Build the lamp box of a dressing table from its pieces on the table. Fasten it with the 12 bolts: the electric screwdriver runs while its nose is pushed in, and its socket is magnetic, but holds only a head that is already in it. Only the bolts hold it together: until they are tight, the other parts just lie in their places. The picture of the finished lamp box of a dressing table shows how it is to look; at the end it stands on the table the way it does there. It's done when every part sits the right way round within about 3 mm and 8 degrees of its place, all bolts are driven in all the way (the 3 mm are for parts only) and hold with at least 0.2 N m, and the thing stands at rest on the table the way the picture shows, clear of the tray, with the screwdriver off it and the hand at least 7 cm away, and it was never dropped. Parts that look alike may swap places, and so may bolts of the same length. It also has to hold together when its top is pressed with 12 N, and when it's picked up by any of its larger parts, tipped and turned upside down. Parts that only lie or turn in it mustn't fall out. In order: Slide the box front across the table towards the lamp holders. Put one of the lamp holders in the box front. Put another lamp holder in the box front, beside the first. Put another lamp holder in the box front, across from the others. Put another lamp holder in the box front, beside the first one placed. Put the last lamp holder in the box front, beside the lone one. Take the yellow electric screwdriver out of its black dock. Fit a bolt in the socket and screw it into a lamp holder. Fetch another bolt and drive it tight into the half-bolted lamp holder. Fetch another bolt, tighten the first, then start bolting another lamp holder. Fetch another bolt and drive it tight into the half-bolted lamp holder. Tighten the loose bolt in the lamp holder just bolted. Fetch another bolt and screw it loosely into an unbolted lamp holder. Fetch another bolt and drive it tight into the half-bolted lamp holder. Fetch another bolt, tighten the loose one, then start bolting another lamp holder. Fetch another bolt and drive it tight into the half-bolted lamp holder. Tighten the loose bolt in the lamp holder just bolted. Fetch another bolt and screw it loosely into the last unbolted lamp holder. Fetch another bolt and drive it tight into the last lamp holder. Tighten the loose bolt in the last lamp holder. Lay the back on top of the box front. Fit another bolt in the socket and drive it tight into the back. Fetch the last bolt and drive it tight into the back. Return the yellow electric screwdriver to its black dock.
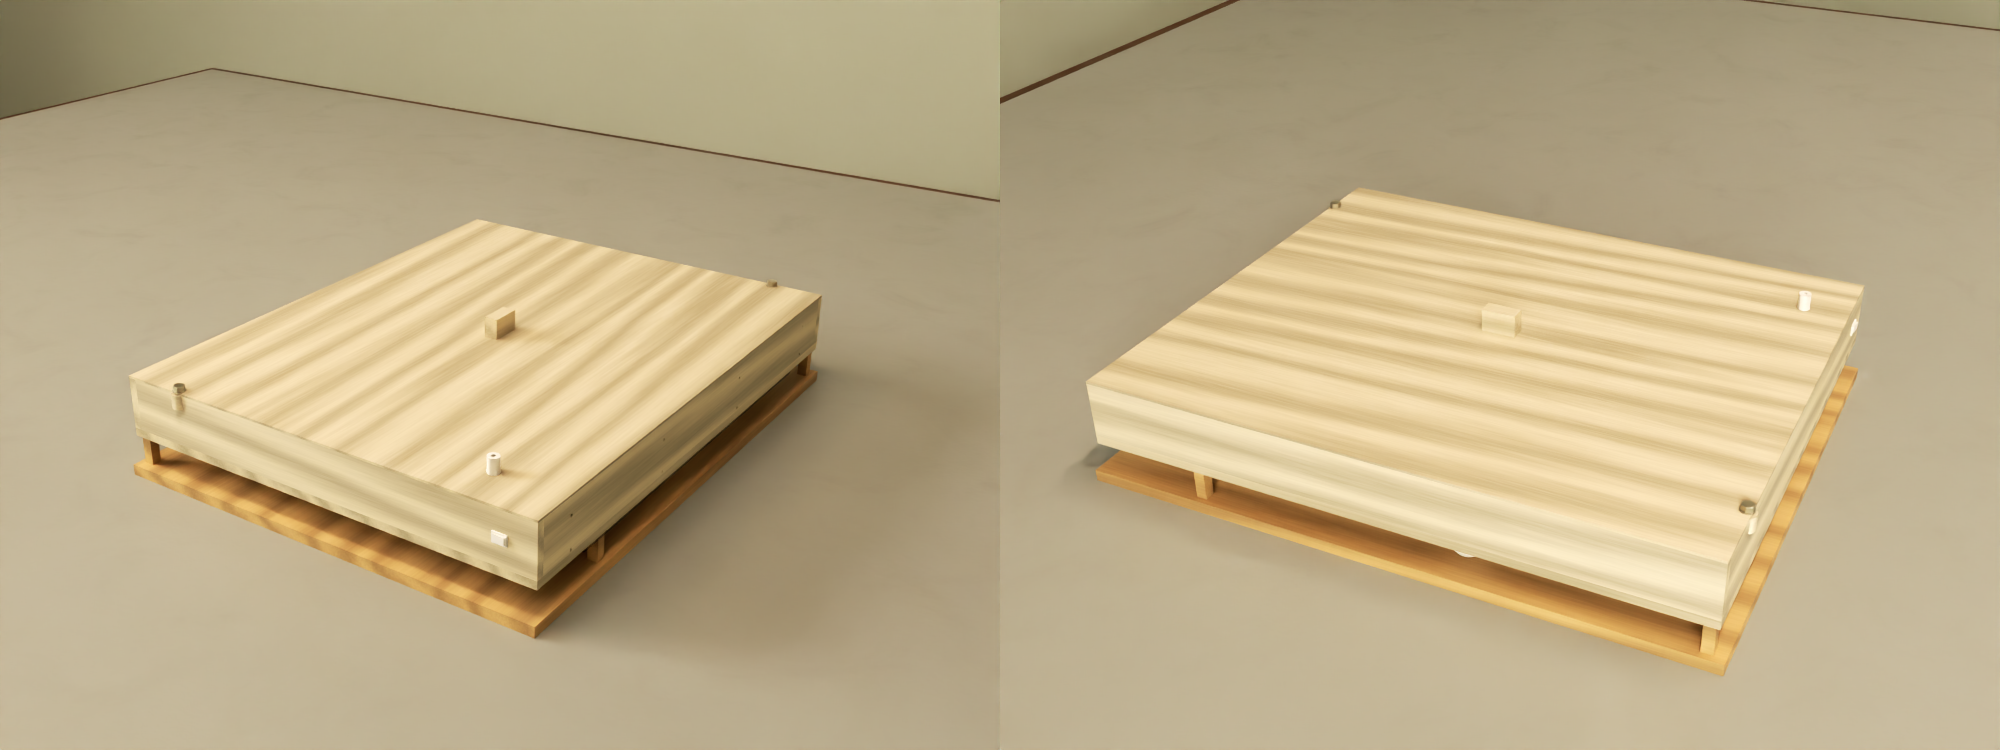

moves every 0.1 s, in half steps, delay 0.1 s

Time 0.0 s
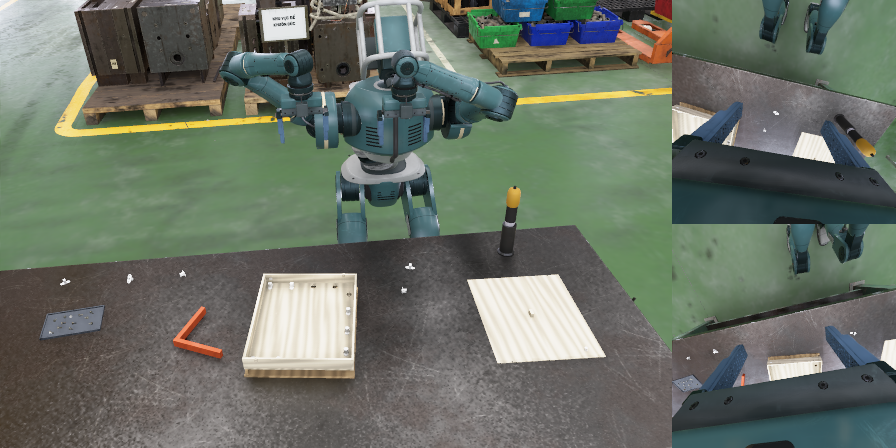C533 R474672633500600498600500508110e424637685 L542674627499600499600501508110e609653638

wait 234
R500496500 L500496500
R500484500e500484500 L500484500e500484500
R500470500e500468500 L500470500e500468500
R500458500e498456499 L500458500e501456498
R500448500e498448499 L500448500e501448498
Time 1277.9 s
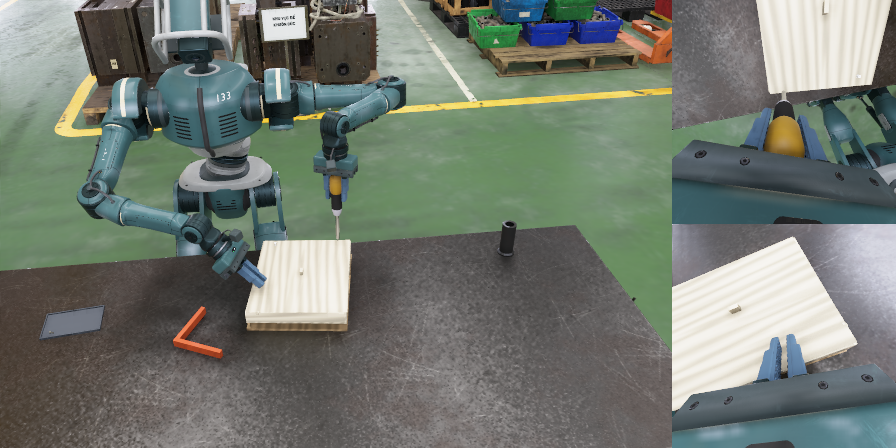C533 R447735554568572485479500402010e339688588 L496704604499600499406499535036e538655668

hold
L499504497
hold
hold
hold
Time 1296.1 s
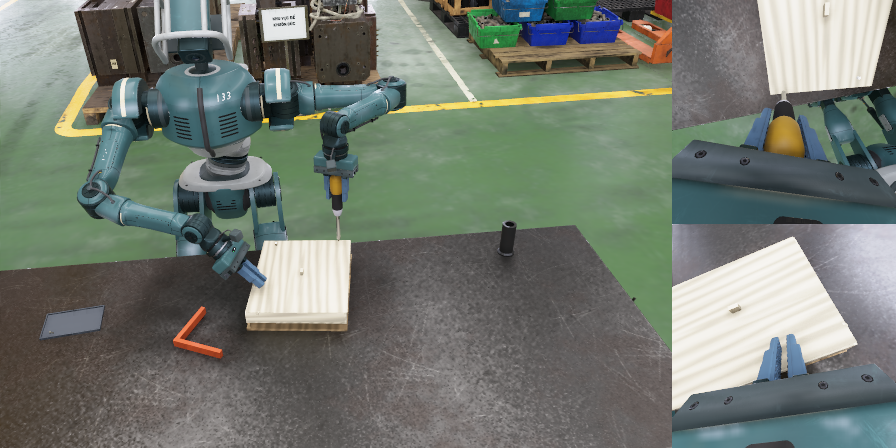C533 R447735554568572485479500402010e339688588 L497704604500600499406500535036e538655668

L499504502
hold
hold
L500498500500500500500
hold
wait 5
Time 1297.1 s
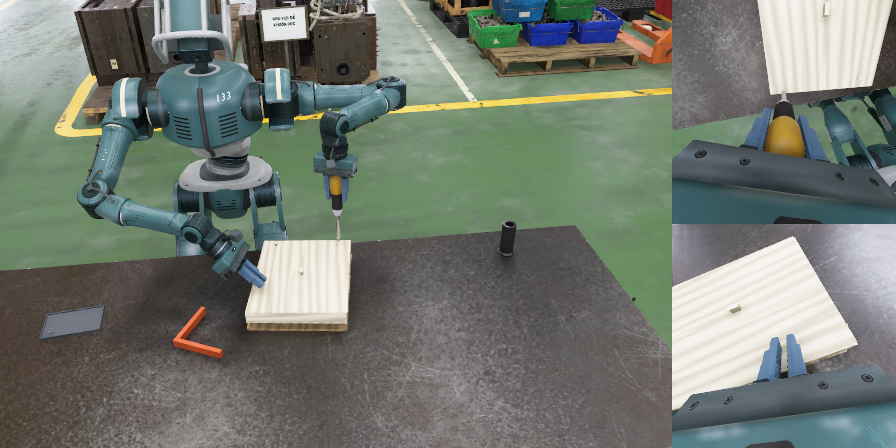C533 R447735554568572485479500402010e339688588 L497704604500600499406500535036e538655668

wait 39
L500498500
L500492500
L499486502
L495480506
L493476510
L493474510
L494478508
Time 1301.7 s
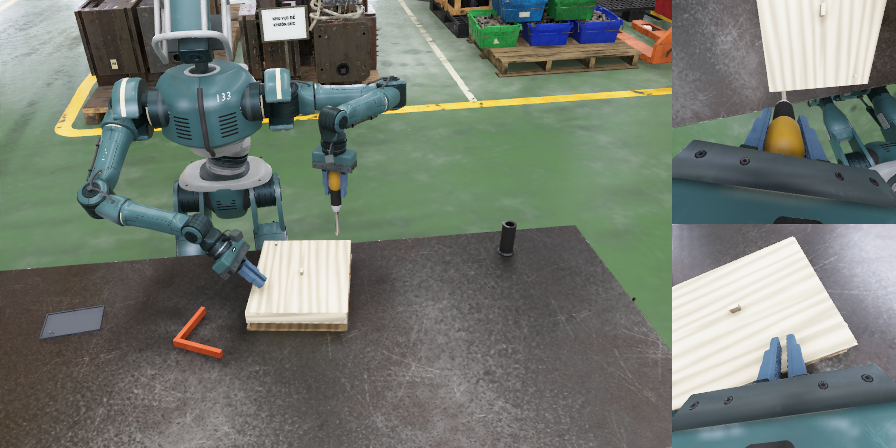C533 R447735554568572485479500402010e339688588 L496700605500600498406500535036e538654668

L497488505
hold
hold
hold
hold
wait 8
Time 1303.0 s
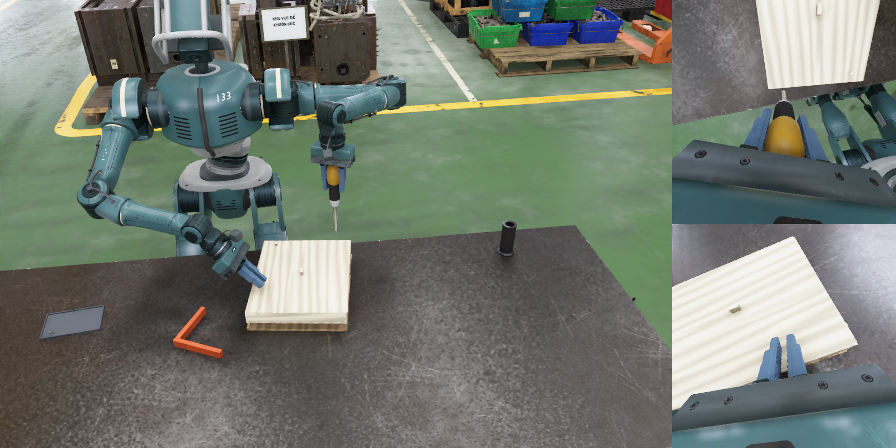C533 R447735554568572485479500402010e339688588 L495698606500600499406500535036e538654668

hold
hold
hold
hold
hold
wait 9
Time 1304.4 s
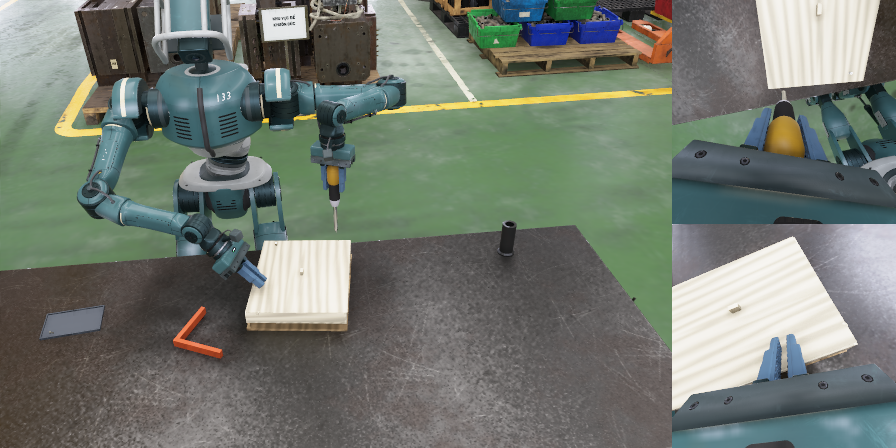C533 R447735554568572485479500402010e339688588 L495698606500600499406500535036e538654668

hold
hold
hold
hold
hold
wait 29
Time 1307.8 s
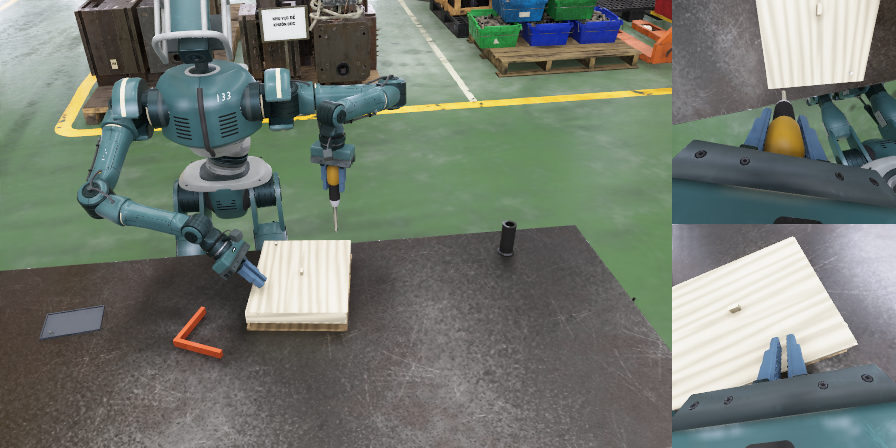C533 R447735554568572485479500402010e339688588 L495698606500600499406500535036e538654668

hold
hold
hold
hold
hold
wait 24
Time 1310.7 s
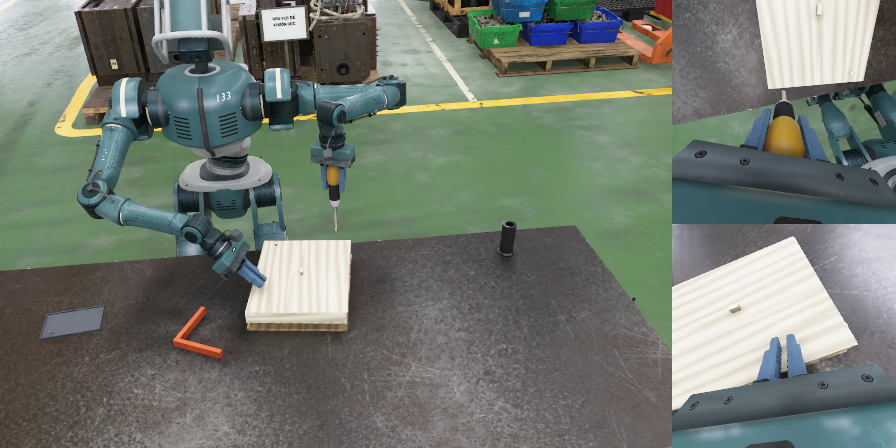C533 R447735554568572485479500402010e339688588 L495698606500600499406500535036e538654668

hold
hold
hold
hold
hold
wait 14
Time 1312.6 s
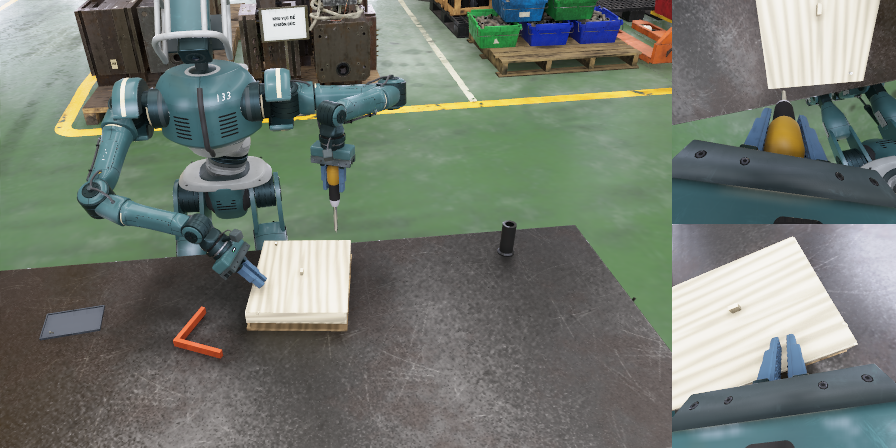C533 R447735554568572485479500402010e339688588 L495698606500600499406500535036e538654668

hold
hold
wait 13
L500500500
L501502498
L502506496
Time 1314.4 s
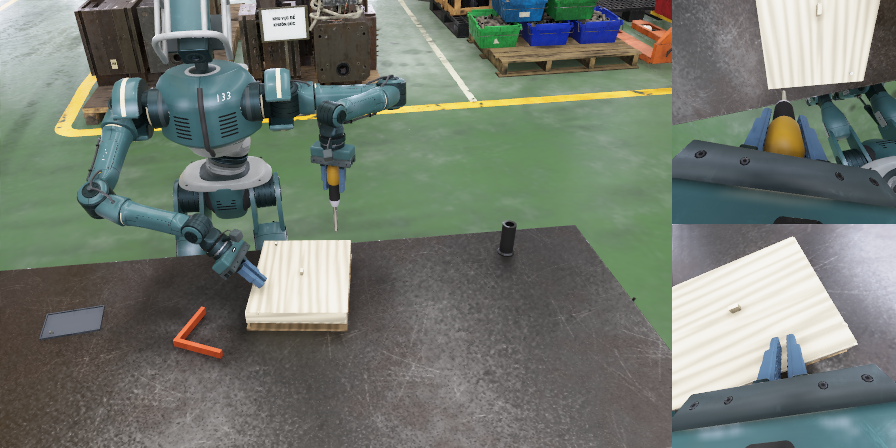C533 R447735554568572485479500402010e339688588 L495698606500600499406500535036e538654668

L502506496
L504506497
L504506497
L504508497
L502508496
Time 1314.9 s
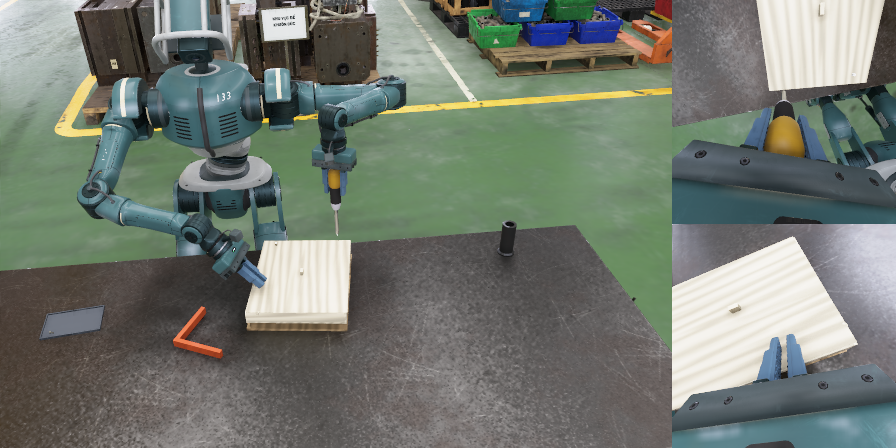C533 R447735554568572485479500402010e339688588 L496700605500600499406500535036e538654668

L502506496
L502506496
L499508497
L498508499
L498506499
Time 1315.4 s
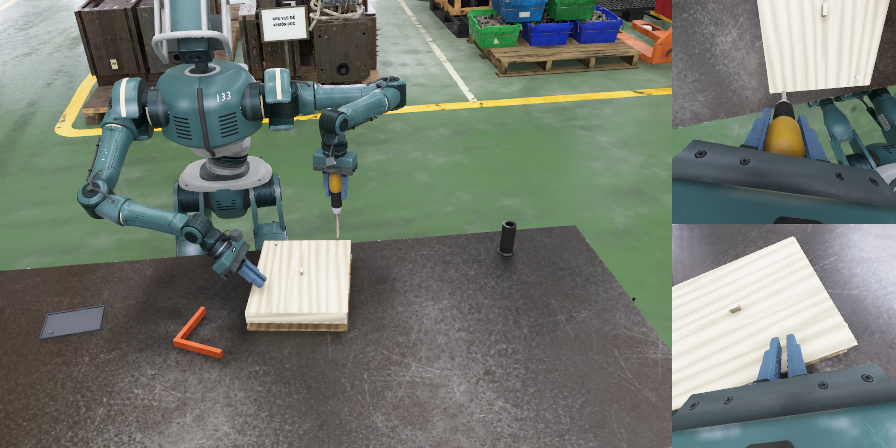C533 R447735554568572485479500402010e339688588 L496703604500600499406500534036e538655668

L500502500
L500500500
L500500500
hold
hold
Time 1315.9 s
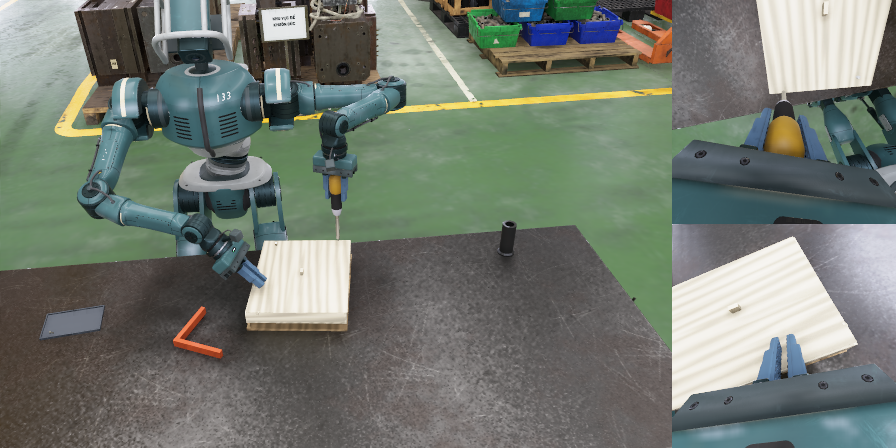C533 R447735554568572485479500402010e339688588 L496704604500600499406500535036e538655668

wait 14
L499500502
hold
hold
L497500501502500501500
L498500499
hold
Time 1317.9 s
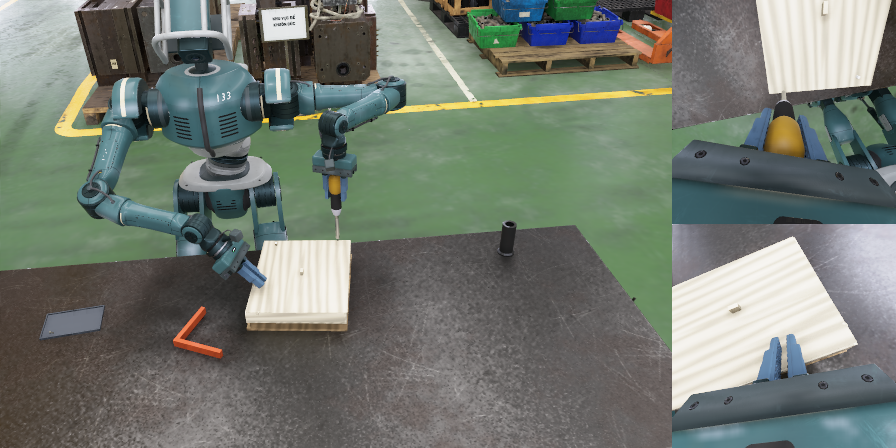C533 R447735554568572485479500402010e339688588 L496704604500600499406500535036e538655668

L501500498
L503500499
L504500500
L504500502
L500498500500500500500
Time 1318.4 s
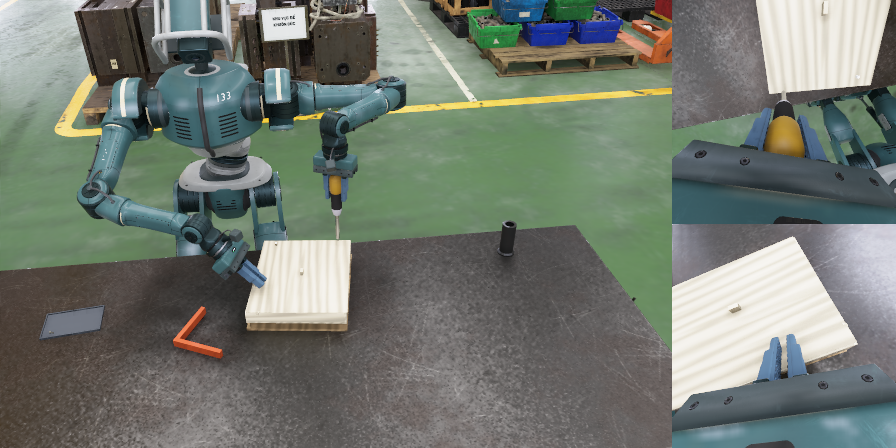C533 R447735554568572485479500402010e339688588 L497704604499600499406500535036e538655668

L500500500
hold
L500498500
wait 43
L500500500
hold
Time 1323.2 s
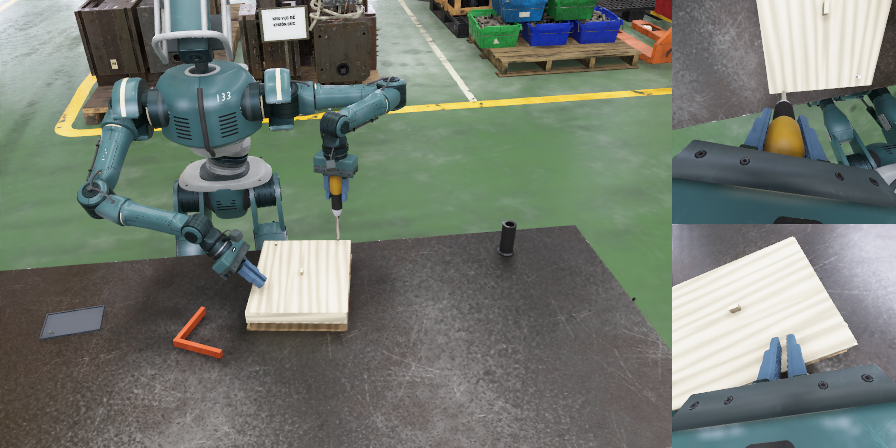C533 R447735554568572485479500402010e339688588 L497704604499600499406500535036e538655668

hold
L501498498
L503498499
L503498499498500499500
hold
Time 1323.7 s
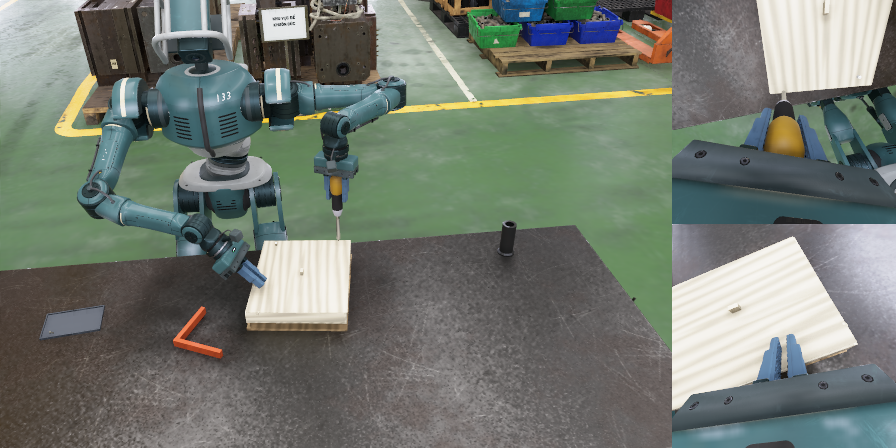C533 R447735554568572485479500402010e339688588 L497704604499600499406499535036e538655668

L501498498
hold
L501498498
L502500496
hold
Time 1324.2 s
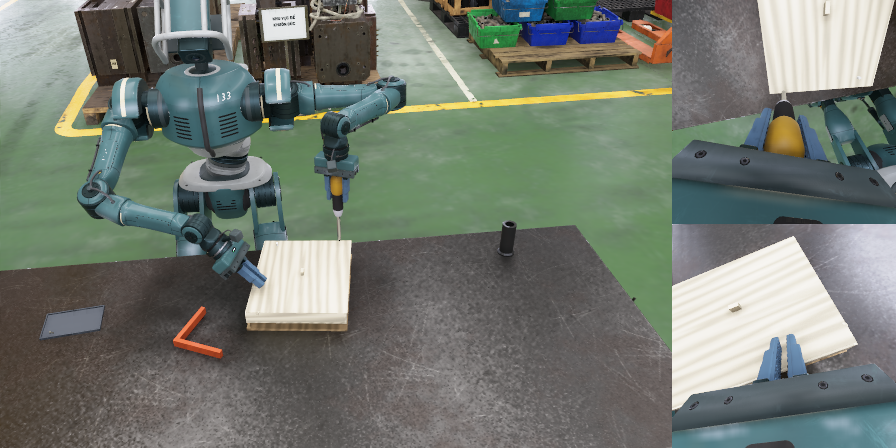C533 R447735554568572485479500402010e339688588 L497704604500600499406500535036e538655668

L499500497
L500500500
L498500499
hold
hold
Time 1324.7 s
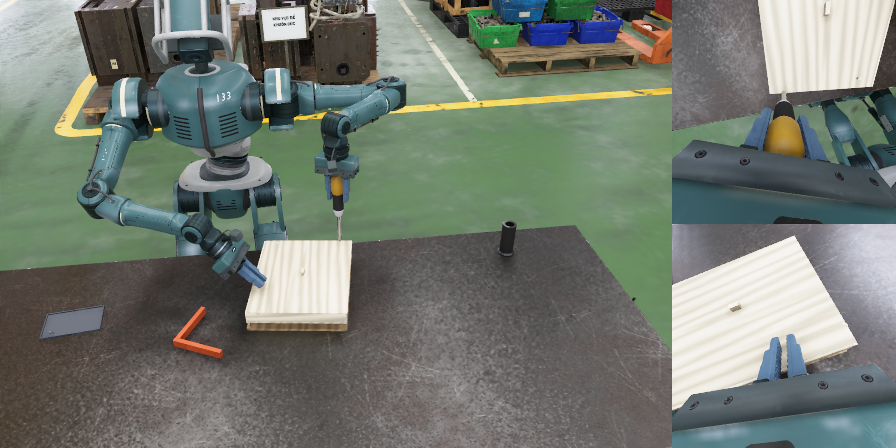C533 R447735554568572485479500402010e339688588 L497704603500600499406500534036e538655668

hold
hold
hold
hold
hold
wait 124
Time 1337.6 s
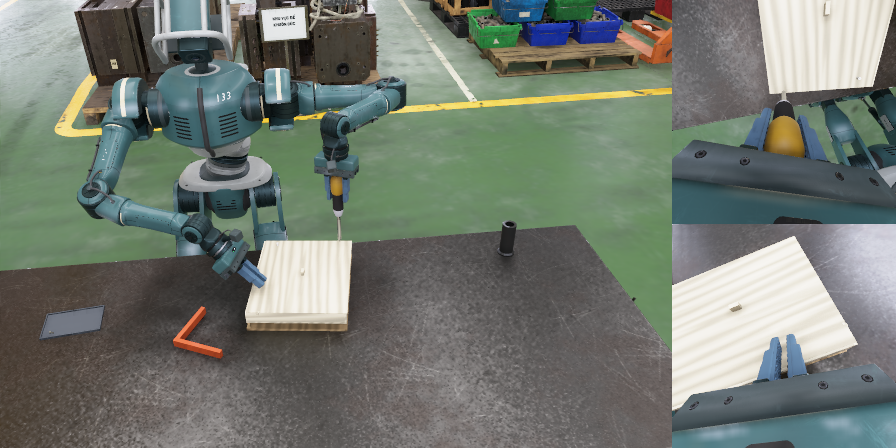C533 R447735554568572485479500402010e339688588 L497704603500600499406500535036e538655667

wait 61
L499500502
L499502502
L497502501
L497502501
hold
L496502503
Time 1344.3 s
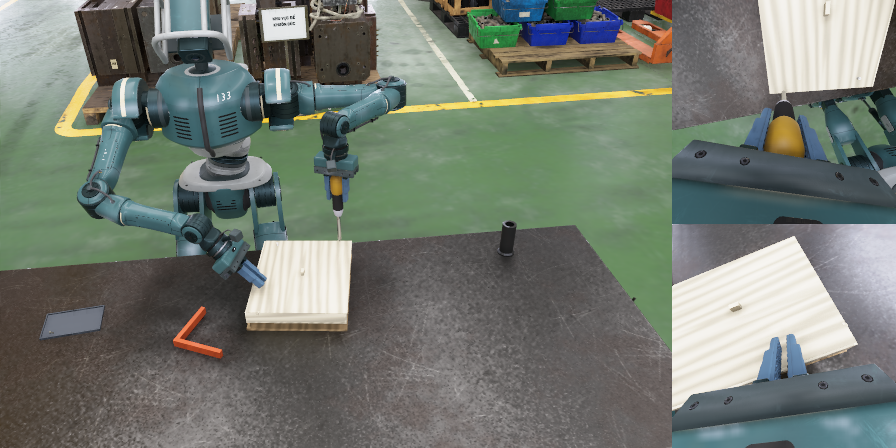C533 R447735554568572485479500402010e339688588 L497704604501600498406501534036e538655668

hold
L496502500
L498500499
hold
L497500501
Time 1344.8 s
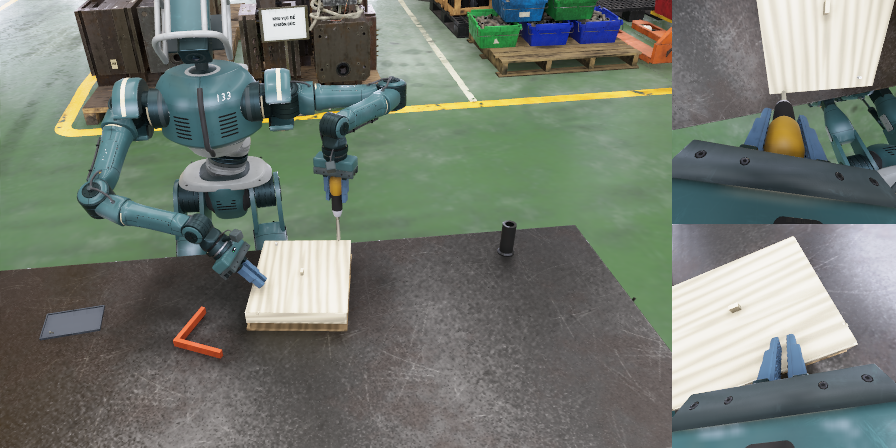C533 R447735554568572485479500402010e339688588 L497705604500600499406500535036e538655668

hold
hold
hold
hold
hold
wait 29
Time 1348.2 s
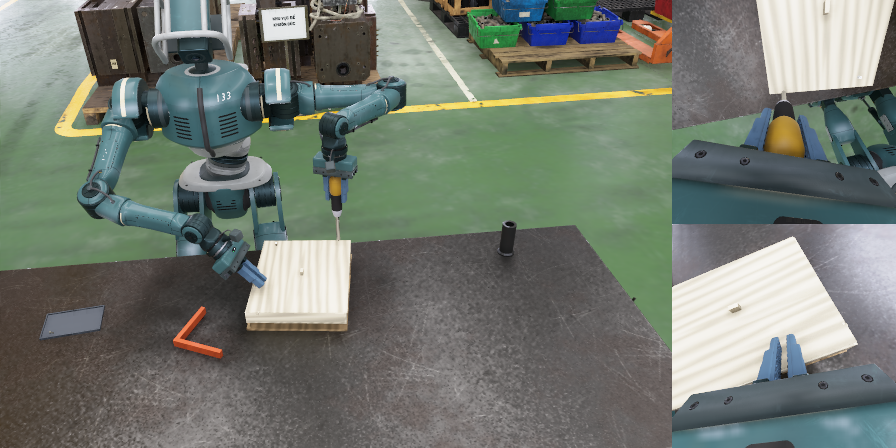C533 R447735554568572485479500402010e339688588 L496705604500600499406500535036e538655668

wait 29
L501498498
hold
L503498499
L503498499
L502498496
hold
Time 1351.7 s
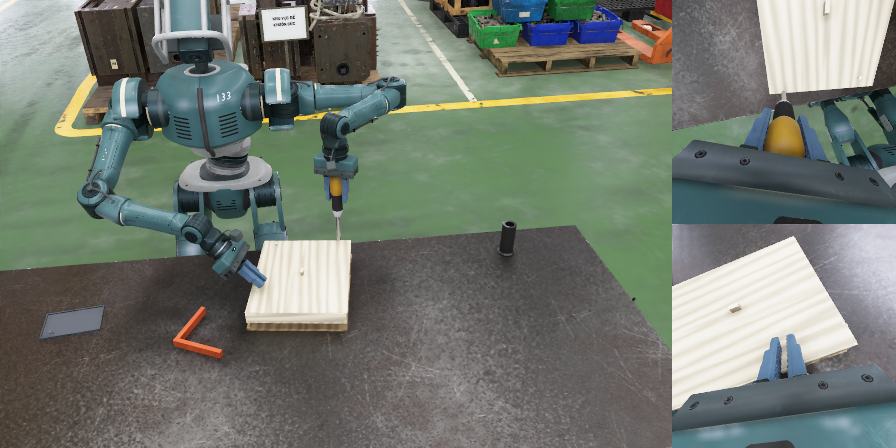C533 R447735554568572485479500402010e339688588 L497705604500600499406500535036e538655668

hold
L498500499
hold
hold
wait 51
L499500502
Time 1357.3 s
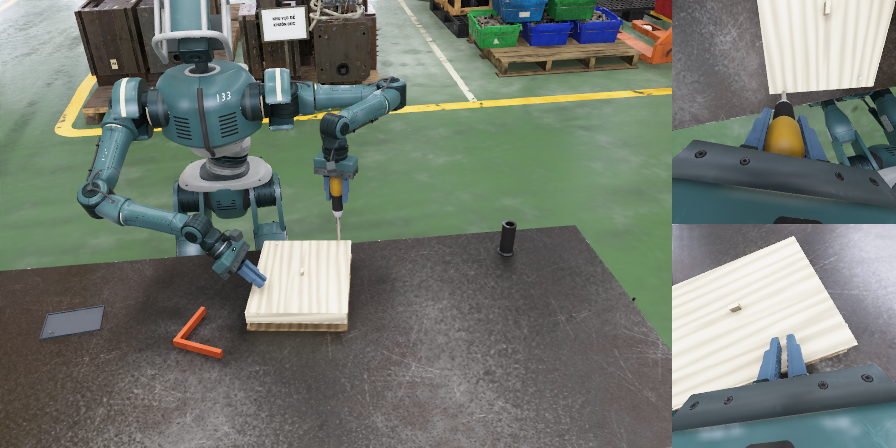C533 R447735554568572485479500402010e339688588 L497705604500600499406500535036e538655667

hold
hold
L498500499
hold
hold
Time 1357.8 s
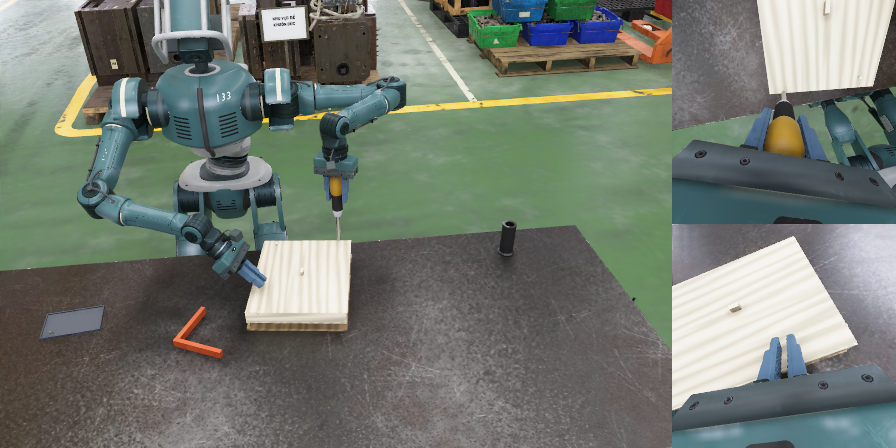C533 R447735554568572485479500402010e339688588 L497705604500600499406501535036e538655668

L498500499
hold
L497500501
hold
L498498499
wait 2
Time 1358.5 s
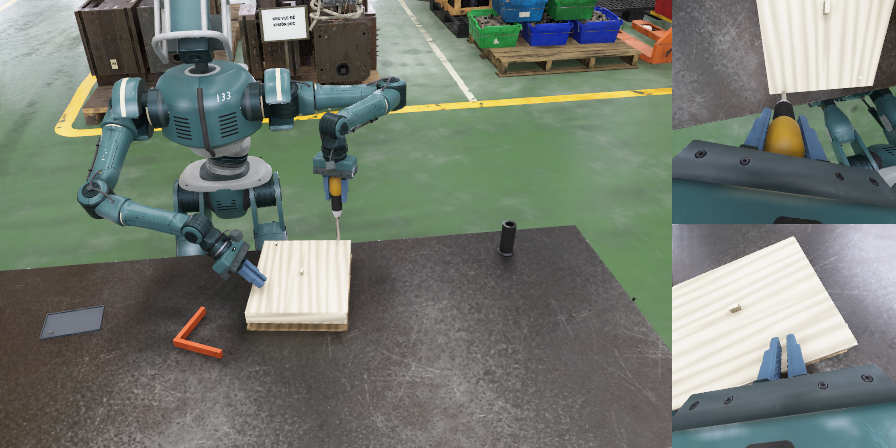C533 R447735554568572485479500402010e339688588 L496705604500600499406500535036e538655668

hold
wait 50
L497498496
hold
hold
hold
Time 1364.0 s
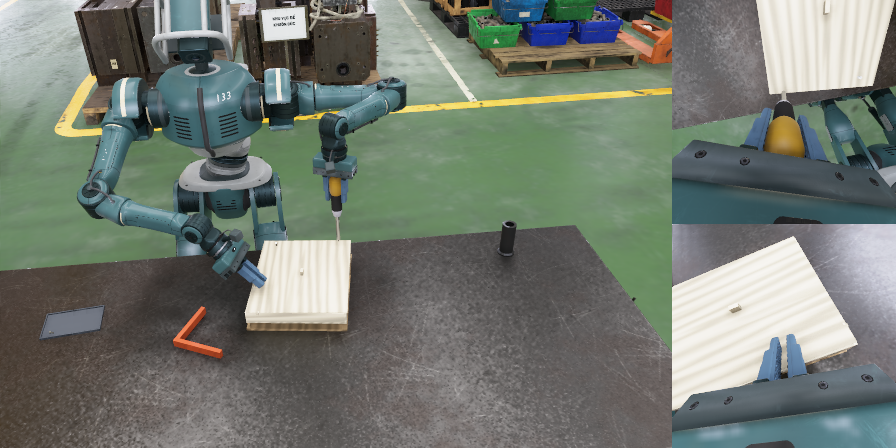C533 R447735554568572485479500402010e339688588 L496705604500600500406500535036e538655667

hold
hold
hold
hold
hold
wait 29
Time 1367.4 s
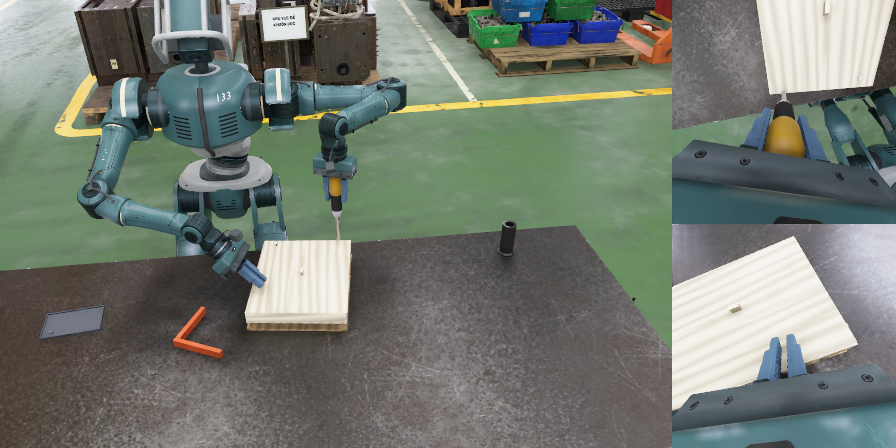C533 R447735554568572485479500402010e339688588 L496705604500600500406500535036e538655667

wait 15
L499500497
hold
hold
L499500497
hold
hold
L499502497
hold
L500502496
hold
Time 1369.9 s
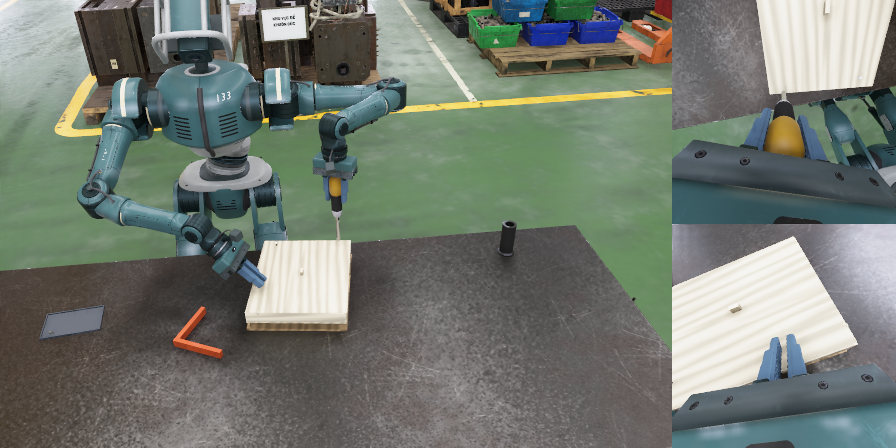C533 R447735554568572485479500402010e339688588 L496705603500600500406500535036e538655666

hold
hold
hold
hold
hold
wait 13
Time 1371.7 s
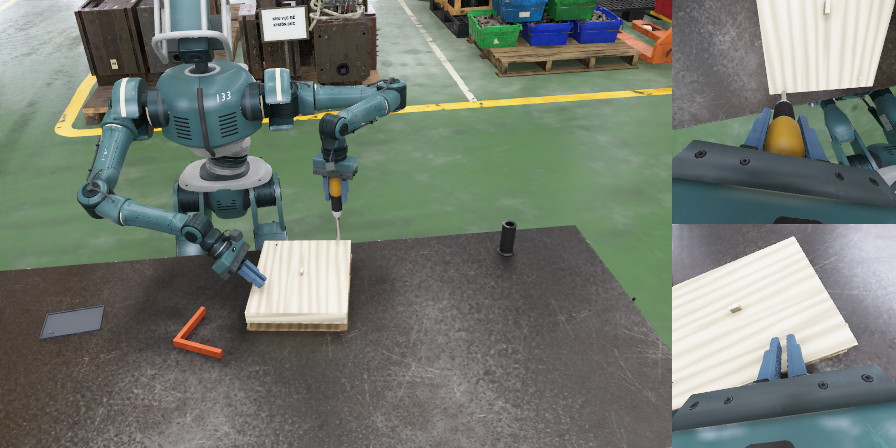C533 R447735554568572485479500402010e339688588 L497705603500600500406500535036e538655666

hold
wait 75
L501500498
hold
L501498498
L498498499
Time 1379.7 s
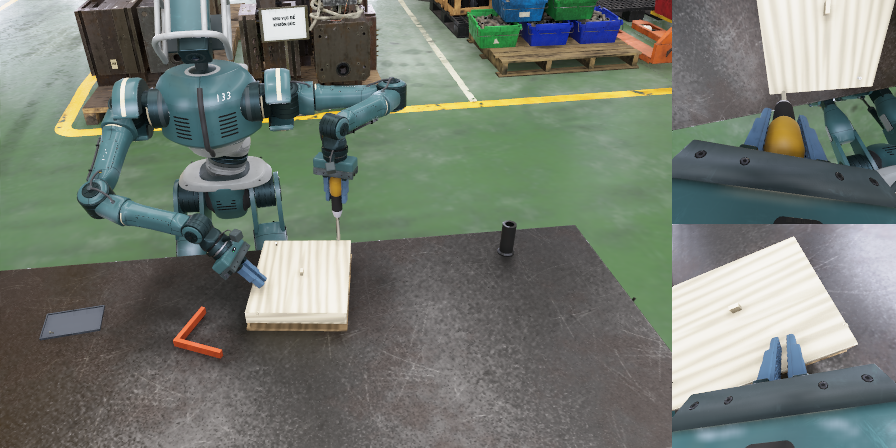C533 R447735554568572485479500402010e339688588 L497705603500600500406500535036e538655667

L498496499
hold
hold
hold
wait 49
L499498502
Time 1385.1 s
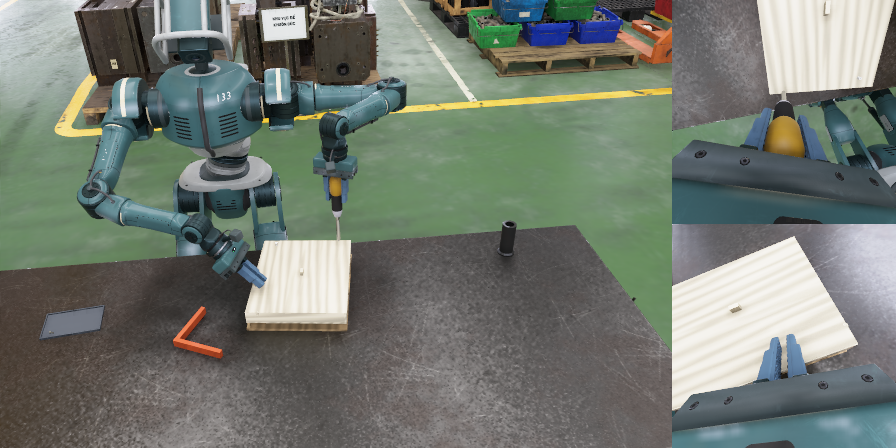C533 R447735554568572485479500402010e339688588 L497705603500600499406500535036e538655667

hold
hold
L497500501
hold
hold
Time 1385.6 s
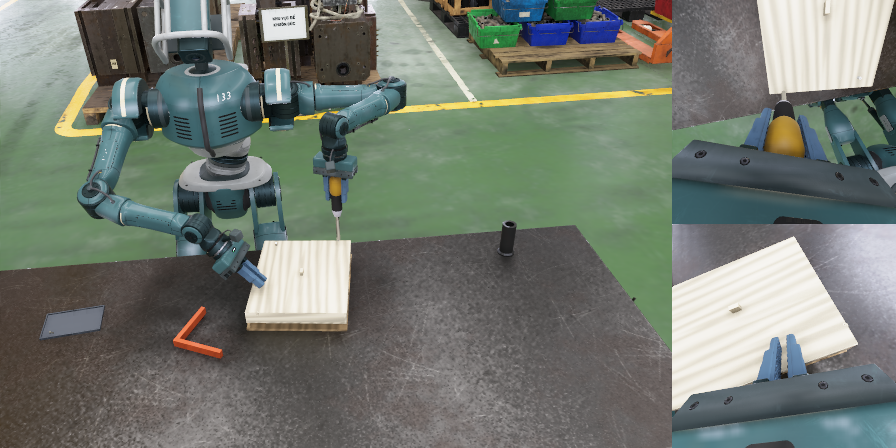C533 R447735554568572485479500402010e339688588 L496705604500600499406500535036e538655667

L500498500
L500500500
hold
L500502500
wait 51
L500504500
L500508500
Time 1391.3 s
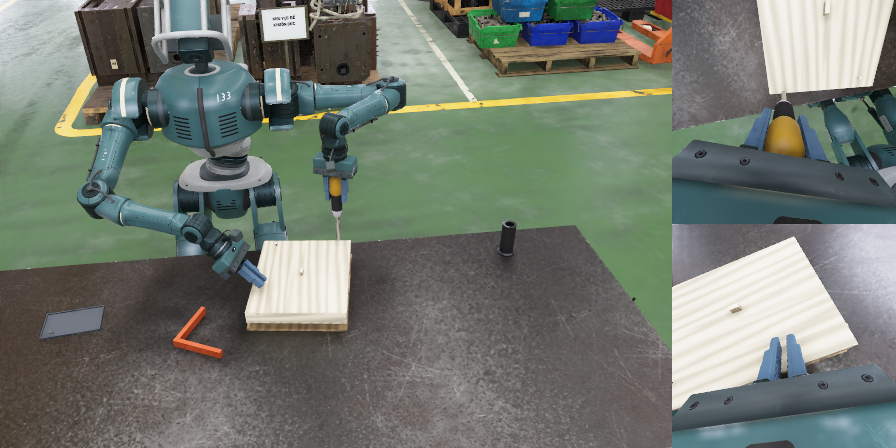C533 R447735554568572485479500402010e339688588 L496705604500600499406500535036e538655668

L500510500
L498510499
L500510500
L501512498
hold
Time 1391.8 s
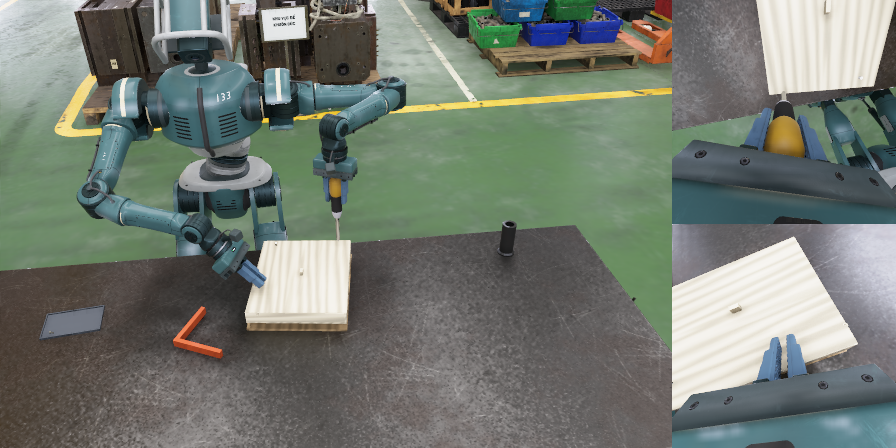C533 R447735554568572485479500402010e339688588 L496706604500600499406500535036e538655668

hold
hold
hold
hold
L501508498
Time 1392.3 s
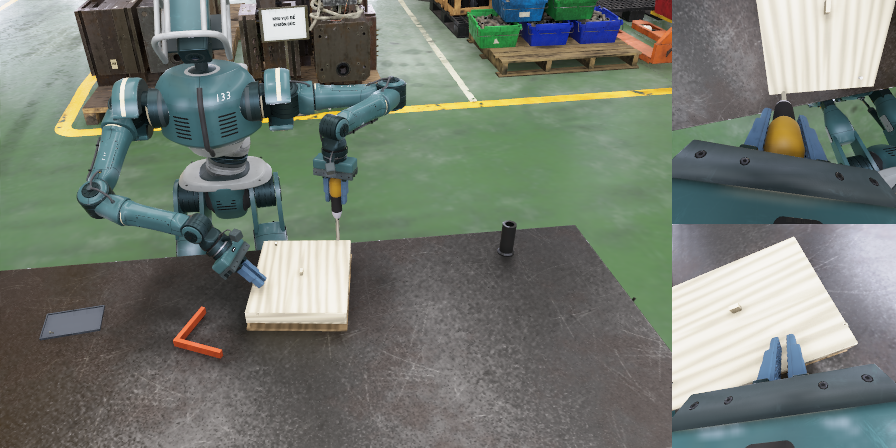C533 R446735554568572485479500402010e339688588 L496706604500600499406500535036e538655667

L501504498
L500498500
L500498500
hold
hold
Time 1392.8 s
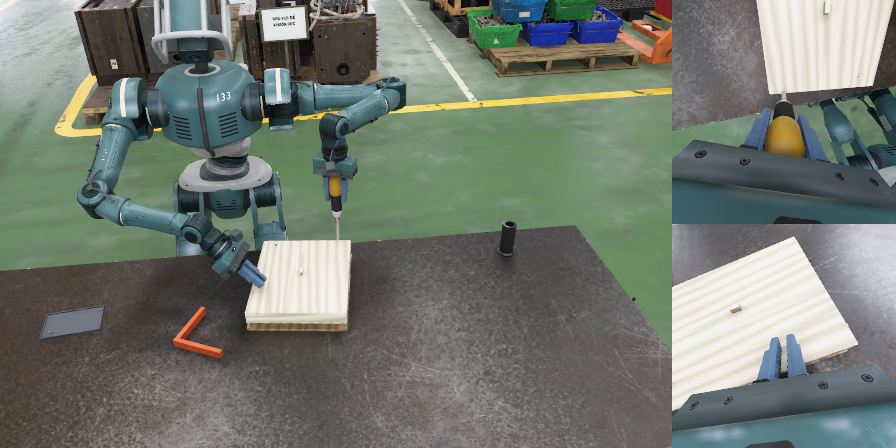C533 R447735554568572485479500402010e339688588 L496705604500600499406500535036e538655668

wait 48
L501502498
L501500498
hold
L501500498
hold
hold
L499500497
hold
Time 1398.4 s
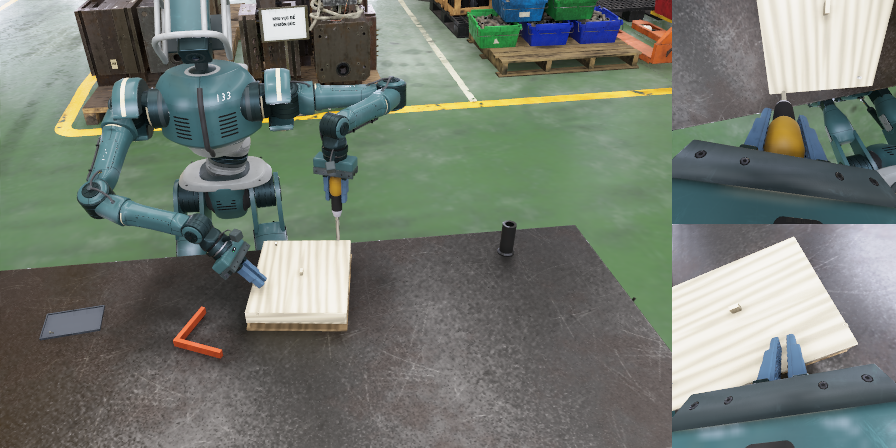C533 R447735554568572485479500402010e339688588 L496705604500600499406500535036e538655668

hold
L501500498
hold
L501500498
hold
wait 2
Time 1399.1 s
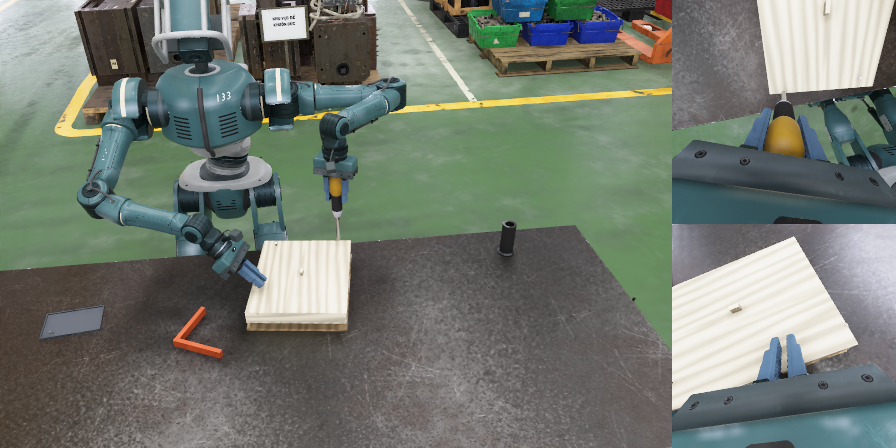C533 R447735554568572485479500402010e339688588 L497705604500600499406500535036e538655667

hold
L501500498
L502500496
hold
hold
L501500498
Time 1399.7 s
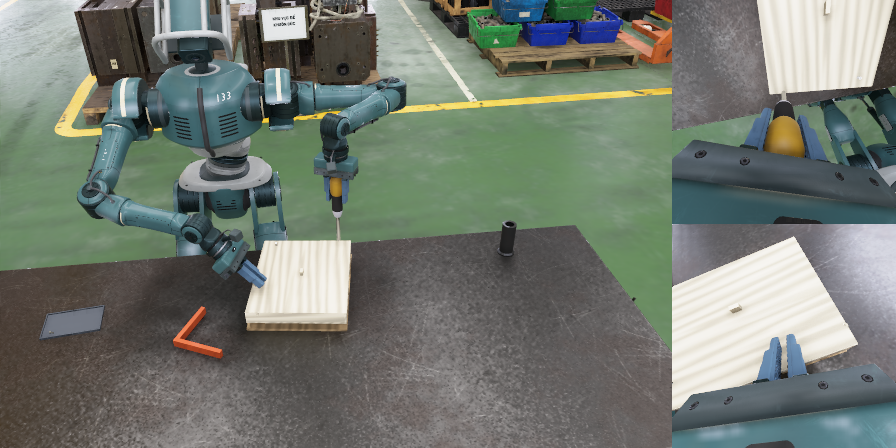C533 R447735554568572485479500402010e339688588 L497705603499600500406500535036e538655667

hold
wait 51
L499500497
hold
hold
L499500497
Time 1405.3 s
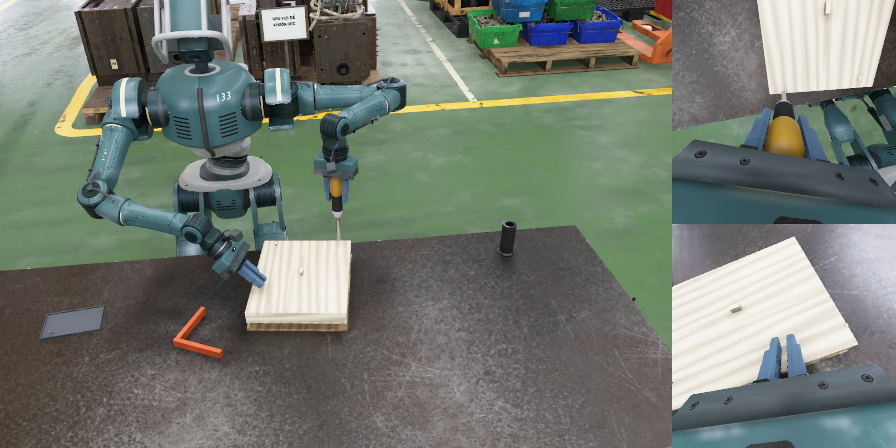C533 R447735554568572485479500402010e339688588 L497705603500600500406500535036e538655667

L497500496
hold
L498502499
L498502499
hold
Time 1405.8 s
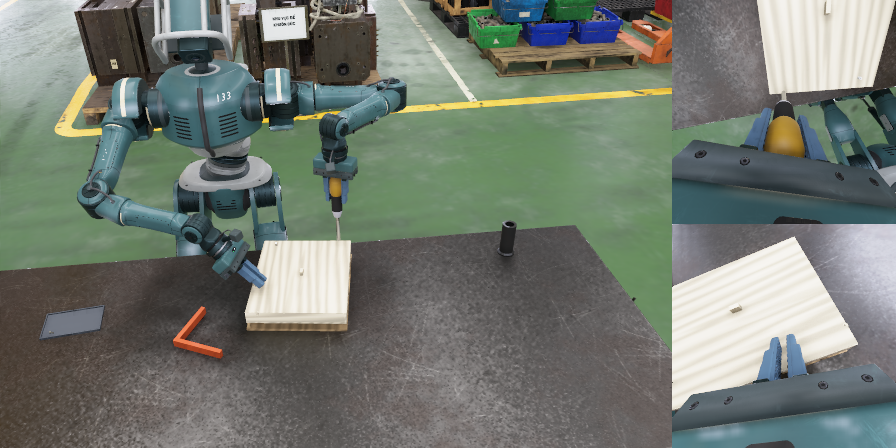C533 R447735554568572485479500402010e339688588 L497705603500600500406500535036e538655666

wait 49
L498500499
hold
hold
hold
L500502500
L500508500
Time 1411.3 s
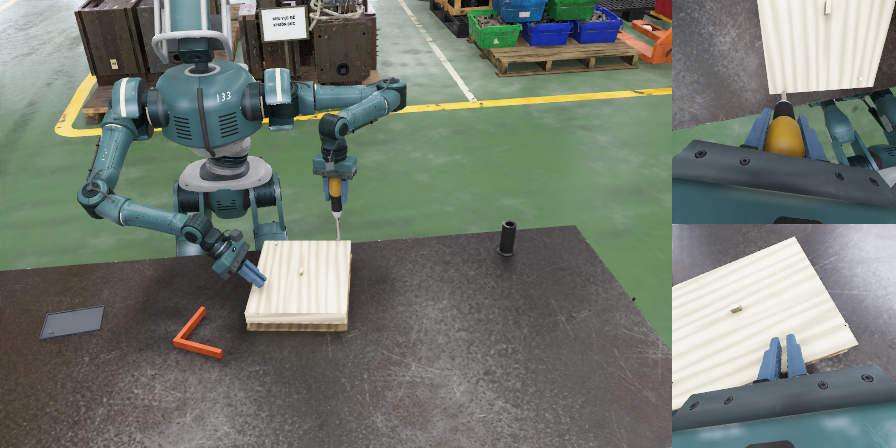C533 R447735554568572485479500402010e339688588 L496705603500600499406501535036e538655666

L500512500
L499512497
L499512497
L500510500
hold
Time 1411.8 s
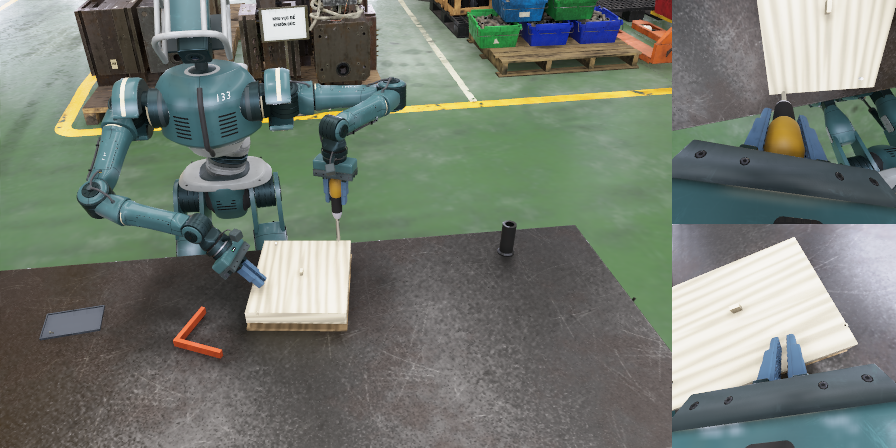C533 R447735554568572485479500402010e339688588 L496706603500600499406500535036e538655667

L500510500
hold
L500506500
L498504499
L499498497
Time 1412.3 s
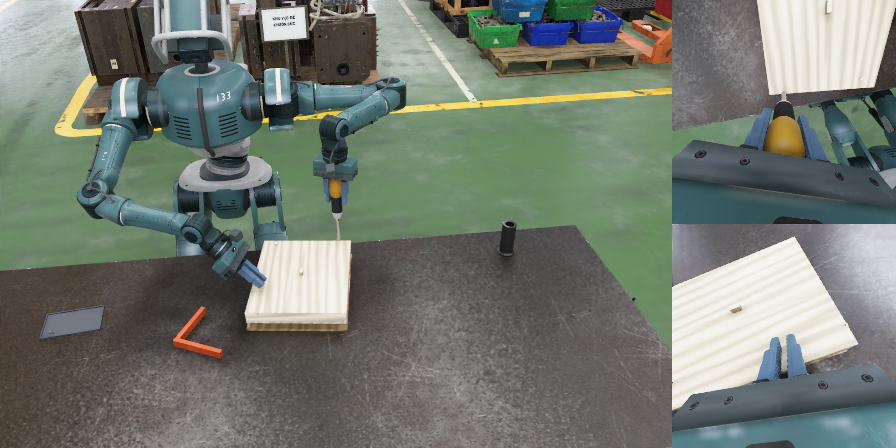C533 R447735554568572485479500402010e339688588 L497706604500600499406500534036e538655667

L497498496
hold
L498502499
hold
hold
